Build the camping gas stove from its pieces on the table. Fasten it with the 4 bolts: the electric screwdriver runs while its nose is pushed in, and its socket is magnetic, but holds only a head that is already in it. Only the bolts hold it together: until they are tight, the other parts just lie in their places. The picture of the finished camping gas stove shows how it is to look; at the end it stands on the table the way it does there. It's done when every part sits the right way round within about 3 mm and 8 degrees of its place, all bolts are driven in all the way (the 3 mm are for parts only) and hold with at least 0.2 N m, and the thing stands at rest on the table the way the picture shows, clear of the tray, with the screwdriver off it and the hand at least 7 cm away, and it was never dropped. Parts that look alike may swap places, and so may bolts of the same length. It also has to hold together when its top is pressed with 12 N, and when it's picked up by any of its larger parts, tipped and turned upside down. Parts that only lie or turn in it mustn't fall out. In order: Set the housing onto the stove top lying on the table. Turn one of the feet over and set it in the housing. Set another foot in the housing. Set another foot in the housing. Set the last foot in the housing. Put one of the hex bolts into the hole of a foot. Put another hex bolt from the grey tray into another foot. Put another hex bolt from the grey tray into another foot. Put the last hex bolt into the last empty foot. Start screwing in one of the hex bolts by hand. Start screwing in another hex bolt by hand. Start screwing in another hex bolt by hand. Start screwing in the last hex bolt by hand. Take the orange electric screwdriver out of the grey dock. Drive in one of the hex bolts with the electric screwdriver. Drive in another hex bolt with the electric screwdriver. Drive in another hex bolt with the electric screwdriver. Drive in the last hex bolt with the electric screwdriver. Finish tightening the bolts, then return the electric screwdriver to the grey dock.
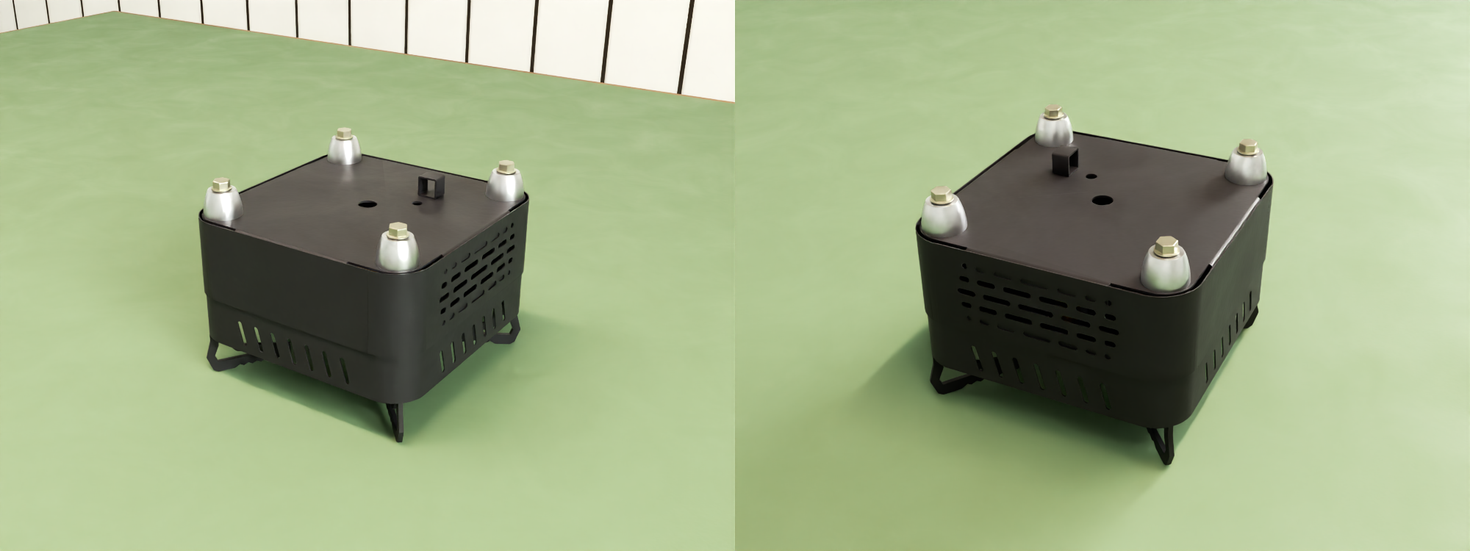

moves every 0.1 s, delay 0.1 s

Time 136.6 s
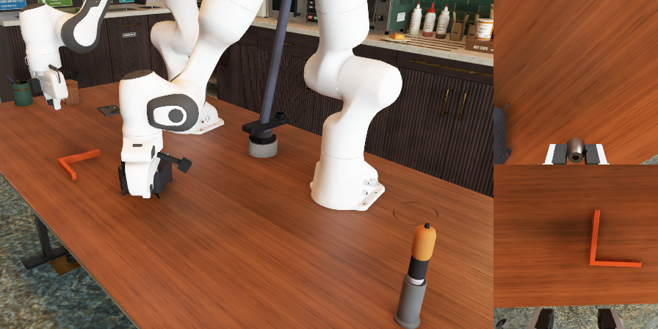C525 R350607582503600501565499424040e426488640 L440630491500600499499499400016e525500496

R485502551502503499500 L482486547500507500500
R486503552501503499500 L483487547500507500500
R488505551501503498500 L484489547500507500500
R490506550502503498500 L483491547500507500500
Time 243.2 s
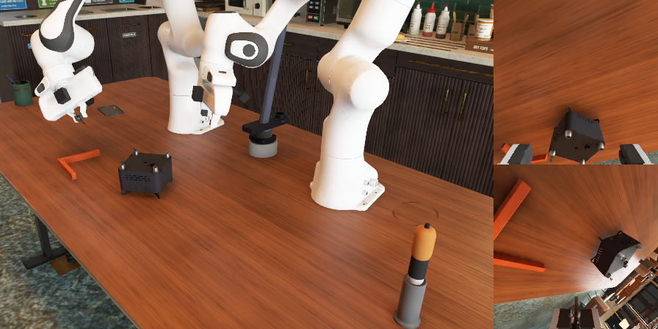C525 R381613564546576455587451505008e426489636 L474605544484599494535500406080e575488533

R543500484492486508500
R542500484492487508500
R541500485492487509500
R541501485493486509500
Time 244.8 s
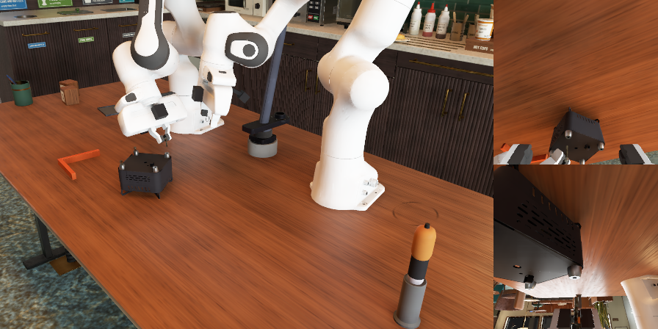C525 R444620539543578456573498568008e439490626 L474605544484599494535500406080e575488533

R500503500
hold
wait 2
R500500500500500501500
hold
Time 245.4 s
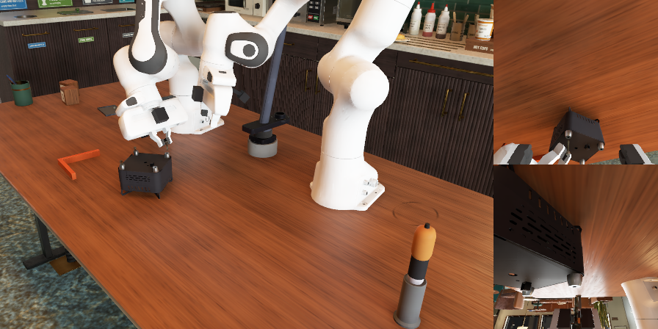C525 R444622539543578455573498568008e438491624 L474605544484599494535500406080e575488533

R500500500
hold
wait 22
R500501500
R499503500499501501500
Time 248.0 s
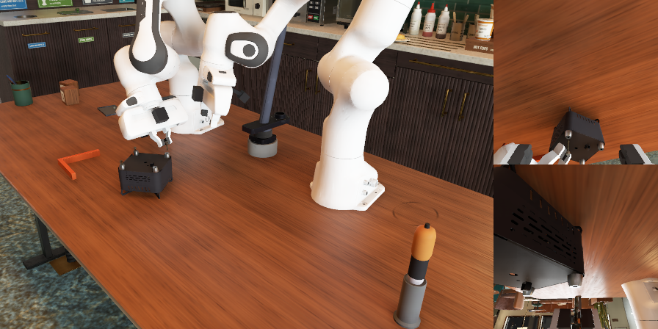C525 R444622539543579455573499568008e438491624 L474605544484599494535500406080e575488533

R499503500
R500503500499500501500
hold
hold
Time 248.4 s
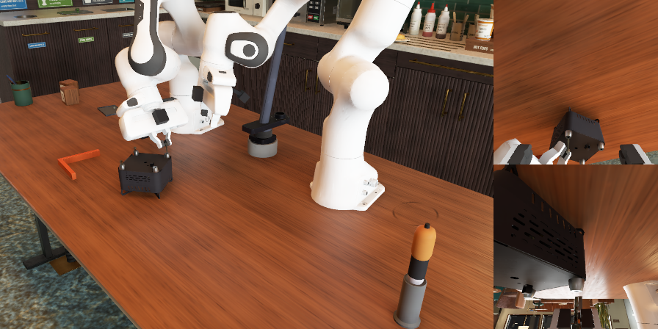C525 R444623539541579454574501568008e437491623 L474605544484599494535500406080e575488533

hold
R499500500
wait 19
R500501500
hold
R500501500
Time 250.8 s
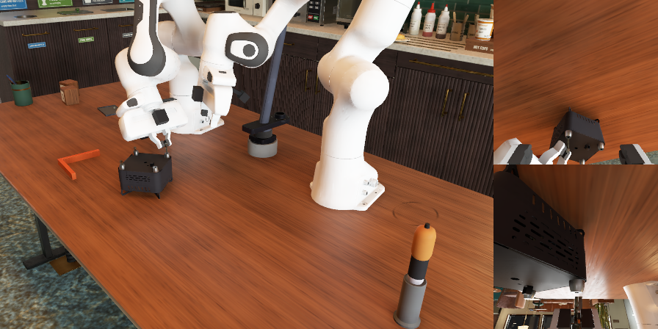C525 R443623539541579454574501568008e437491622 L474605544484599494535500406080e575488533

R500501500
hold
R500501500
hold
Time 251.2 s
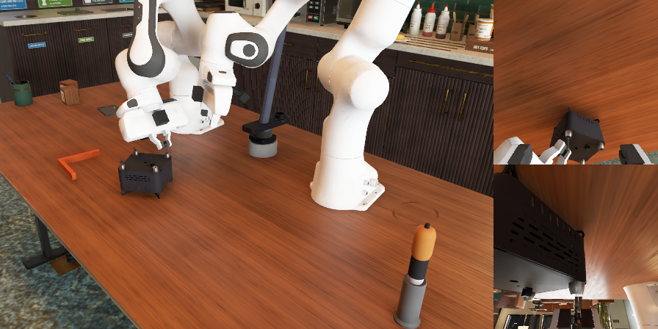C525 R443624539541579454574501567008e437491622 L474605544484599494535500406080e575488533

R500501500
hold
R500501500
R500501500
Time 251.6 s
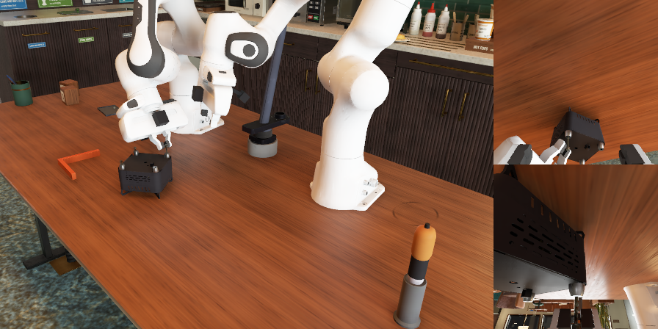C525 R443624539541579454574501567008e437492622 L474605544484599494535500406080e575488533

R500501500
R500501500
hold
R500501500
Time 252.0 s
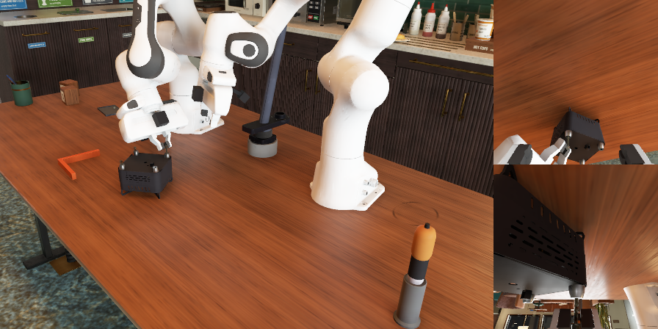C525 R443625539541579454574501568008e436492621 L474605544484599494535500406080e575488533

hold
R500501500
R500501500
hold
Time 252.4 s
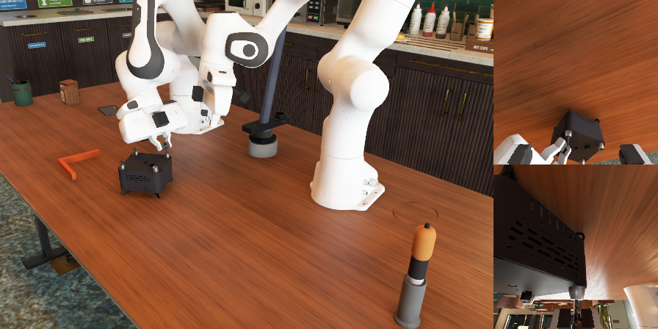C525 R443625539541579454574501568008e436492621 L474605544484599494535500406080e575488533

R500501500
hold
R500501500
hold
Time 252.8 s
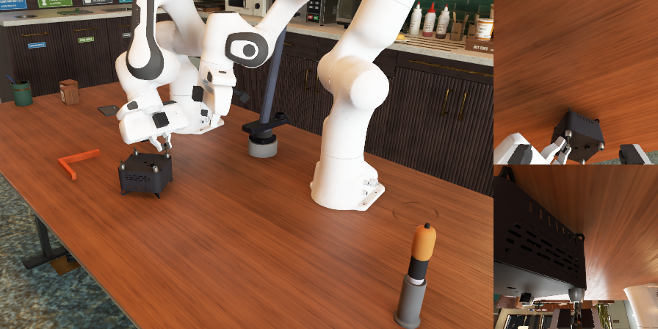C525 R443625539541579454574501568008e436492620 L474605544484599494535500406080e575488533

R500501500
R500501500
R500501500
R500501500
R500501500
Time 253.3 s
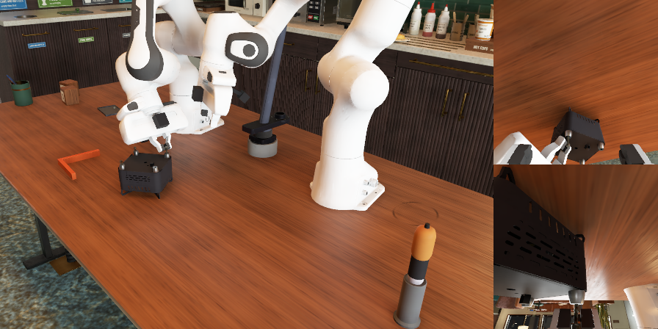C525 R443626539541579454574501568008e435492620 L474605544484599494535500406080e575488533

R500501500
R500501500
R500502500
hold
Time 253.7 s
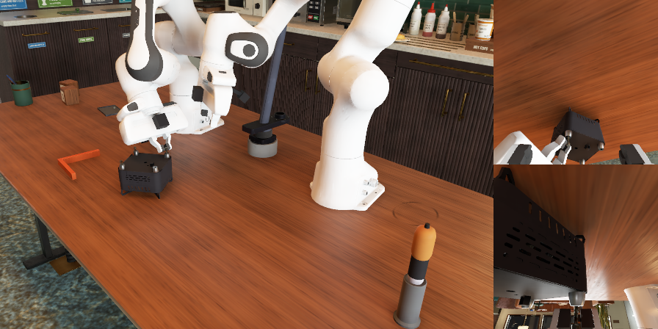C525 R443626539541579454574501568008e435493620 L474605544484599494535500406080e575488533

hold
hold
R500501500
R500502500
hold
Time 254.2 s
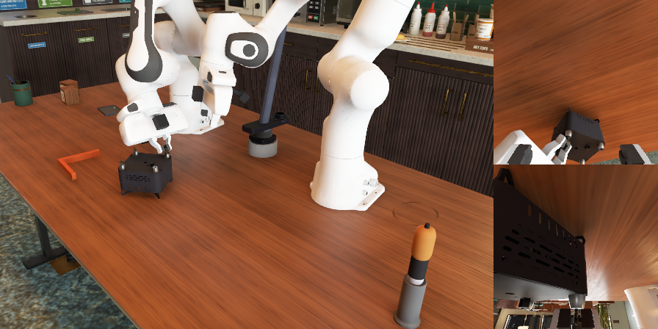C525 R443627539541579454574501568008e435493619 L474605544484599494535500406080e575488533

hold
R500500500
R500501500
hold
R500501500
R500501500
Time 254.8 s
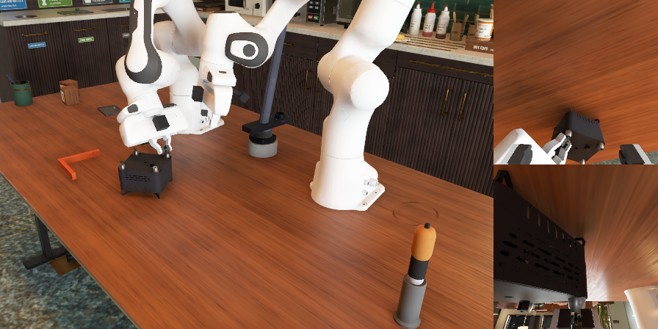C525 R443627539541579454574501568008e434493618 L474605544484599494535500406080e575488533

hold
R500501500
hold
R500501500
hold
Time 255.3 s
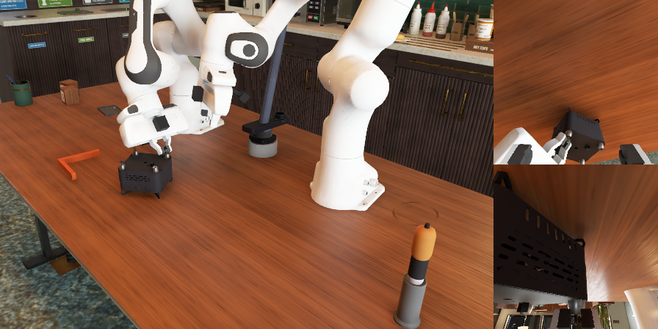C525 R443628539541579454574501568008e434493618 L474605544484599494535500406080e575488533

hold
hold
Re508500499
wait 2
R500501500500500500514
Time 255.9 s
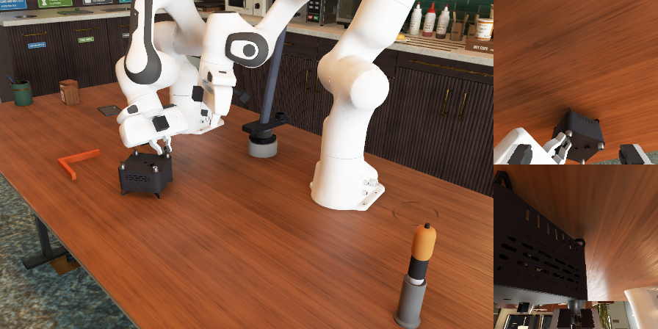C525 R443628539541578454574501568008e436493618 L474605544484599494535500406080e575488533

R500501500500500500512
hold
hold
hold
